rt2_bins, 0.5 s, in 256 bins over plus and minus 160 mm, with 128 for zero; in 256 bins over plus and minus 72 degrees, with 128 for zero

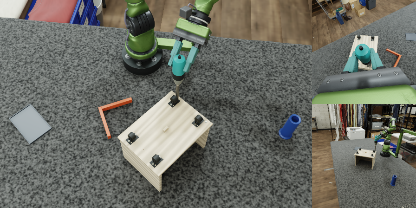R 291 168 351, 76 -28 -59, -35 -94 -1, 37. Camera 894 192 1108, -52 -8 -85, -13 99 -1

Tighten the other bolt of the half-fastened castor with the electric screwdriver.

0 128 128 123 128 128 128 181
